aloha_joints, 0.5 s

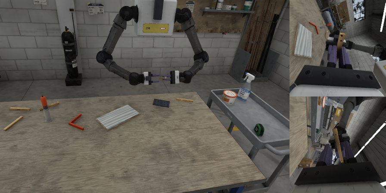R joints 12 32 -46 97 127 -48 -39, 375 -34 334, 0 100 -1, -50 1 87, 35. L joints 21 30 -52 94 130 -45 143, 420 10 360, 0 -100 0, -50 0 86, 10. Torso joints 621. Base. Camera 1577 -408 969, -82 20 -54, 19 98 6
[0.373, 0.523, -0.900, 1.637, 2.272, -0.782, 2.494, 0.11, 0.203, 0.552, -0.796, 1.699, 2.208, -0.839, -0.680, 0.37, 0.621, 0.000, 0.000, 0.000]

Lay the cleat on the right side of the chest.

[0.373, 0.523, -0.900, 1.637, 2.272, -0.782, 2.495, 0.00, 0.233, 0.508, -0.824, 1.684, 2.172, -0.820, -0.650, 0.37, 0.621, 0.000, 0.000, 0.000]
